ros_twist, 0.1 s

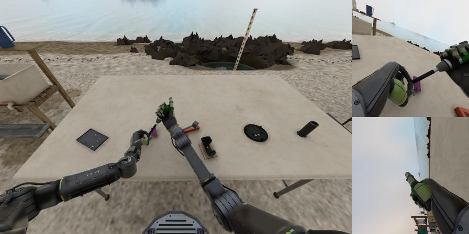R 573 92 209, 17 69 70, 97 1 -25, 0, tips 66 94 80, 22 45 81, 6 36 72, -11 34 69, -29 47 76. L 511 145 40, 65 -56 -52, -71 -69 -14, 0, tips 18 -41 106, 19 -54 107, 7 -45 63, -10 -43 56, -22 -42 51. Base. Head 0 45. Camera 103 2 591, 71 0 -71, 0 -100 0

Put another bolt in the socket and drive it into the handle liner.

right_twist: {linear: {x: 0.000, y: 0.000, z: 0.000}, angular: {x: 0.00, y: 0.00, z: 0.00}}
right_gripper: {position: 0.000}
right_thumb: {thumb_x: 0.000, thumb_y: 0.000, thumb_z: 0.000}
right_index: {index_x: 0.000, index_y: 0.000, index_z: 0.000}
right_middle: {middle_x: 0.000, middle_y: 0.000, middle_z: 0.000}
right_ring: {ring_x: 0.000, ring_y: 0.000, ring_z: 0.000}
right_little: {little_x: 0.000, little_y: 0.000, little_z: 0.000}
left_twist: {linear: {x: 0.000, y: 0.000, z: 0.000}, angular: {x: 0.00, y: 0.00, z: 0.00}}
left_gripper: {position: 0.000}
left_thumb: {thumb_x: 0.000, thumb_y: 0.000, thumb_z: 0.000}
left_index: {index_x: 0.000, index_y: 0.000, index_z: 0.000}
left_middle: {middle_x: 0.000, middle_y: 0.000, middle_z: 0.000}
left_ring: {ring_x: 0.000, ring_y: 0.000, ring_z: 0.000}
left_little: {little_x: 0.000, little_y: 0.000, little_z: 0.000}
cmd_vel: {linear: {x: 0.000, y: 0.000}, angular: {z: 0.00}}
head: {pan: 0.00, tilt: 0.00}
